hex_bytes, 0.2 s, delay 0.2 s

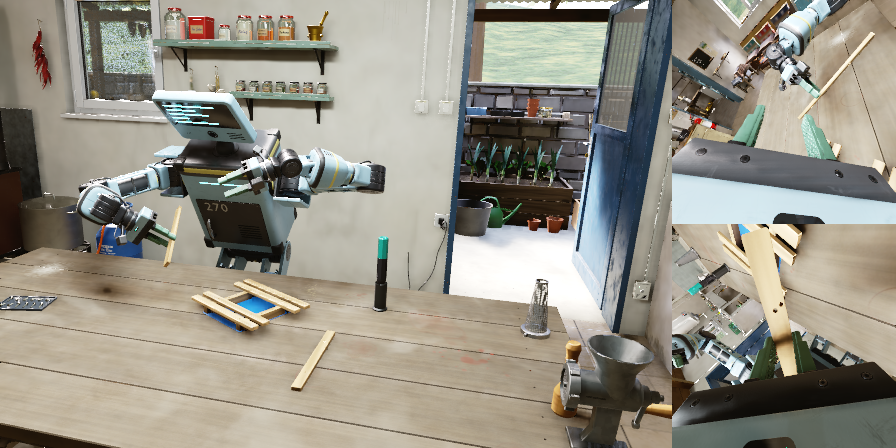R -513 496 1580, 77 55 31, -62 76 20, 24. L -327 318 1561, -92 36 -19, 17 77 62, 52. Base. Camera 691, 1 26 97, 100 -3 0

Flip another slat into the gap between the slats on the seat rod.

8246AA8309AA77F84EFFB8037FC80480080080086A800800800
